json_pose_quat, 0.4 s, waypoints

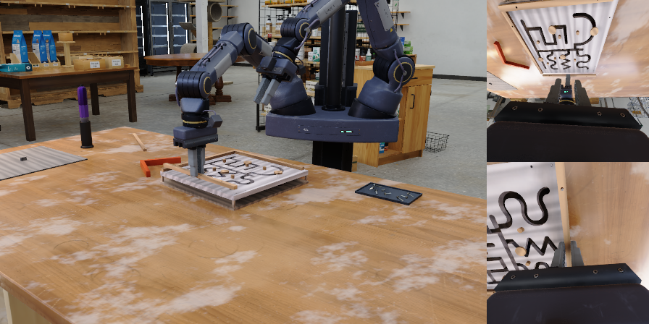R 673 -302 71, 0 1 -100, 86 -51 0, 11. L 496 -169 237, 42 -35 -84, 64 77 0, 26. Base. Camera 1791 104 431, -93 -23 -27, -24 97 0
{"right": {"position": [0.673, -0.302, 0.071], "rotation": [0.002, -0.868, -0.496, -0.002], "gripper": 0.011}, "left": {"position": [0.496, -0.169, 0.237], "rotation": [0.266, 0.324, 0.902, -0.098], "gripper": 0.026}, "base": [0.000, 0.000, 0.000]}

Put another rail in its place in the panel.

{"right": {"position": [0.673, -0.302, 0.068], "rotation": [0.002, -0.869, -0.495, -0.002], "gripper": 0.000}, "left": {"position": [0.497, -0.169, 0.236]}}
